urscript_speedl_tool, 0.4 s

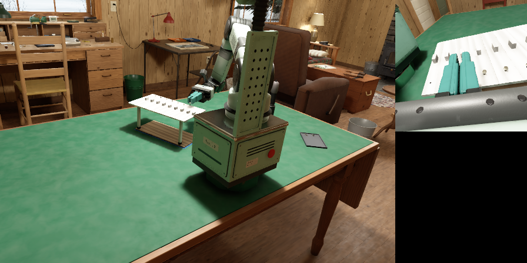R 8 463 1318, -53 14 -84, -84 3 54, 6. Camera 1392, 3 42 90, 100 -8 0

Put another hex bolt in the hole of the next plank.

speedl(in_tool([-0.009, 0.000, 0.004, 0.00, 0.00, 0.00]), a=5)
rq_move(254)
